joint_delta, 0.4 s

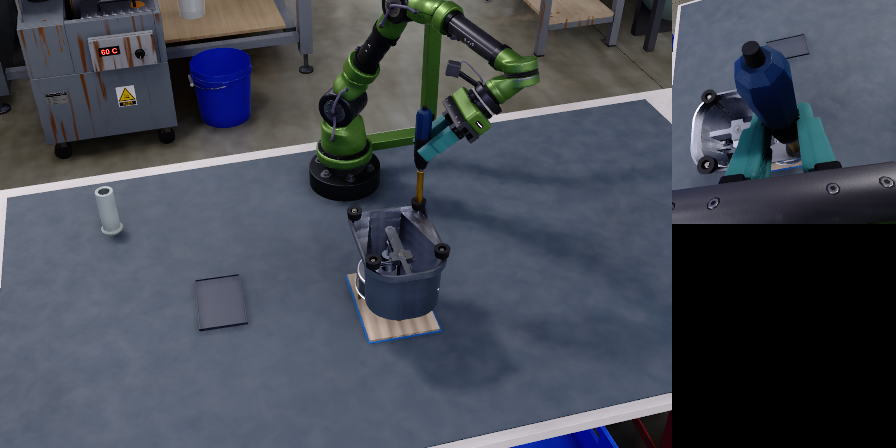R joints -48 24 -26 77 -84 131 -113, 383 54 329, -5 -78 -62, -100 7 0, 28. Camera 1641 -423 1209, -76 19 -62, 25 97 -2

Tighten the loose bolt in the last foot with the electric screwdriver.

R495500469453465557417473
